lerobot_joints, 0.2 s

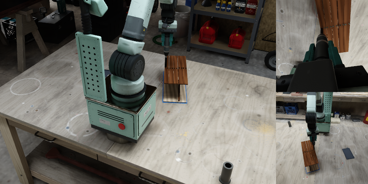R joints 6 25 8 108 -5 48 -18, 449 -32 282, -1 -1 -100, 37 -93 0, 31. Camera -927 -554 1003, 72 37 -58, 45 -89 -1
{"j1.pos": 6.1, "j2.pos": 24.8, "j3.pos": 7.6, "j4.pos": 107.9, "j5.pos": -4.5, "j6.pos": 48.1, "j7.pos": -17.9, "grip.pos": 33}

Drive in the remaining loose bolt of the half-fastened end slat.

{"j1.pos": 6.2, "j2.pos": 24.8, "j3.pos": 7.5, "j4.pos": 107.8, "j5.pos": -4.6, "j6.pos": 48.1, "j7.pos": -18.1, "grip.pos": 0}
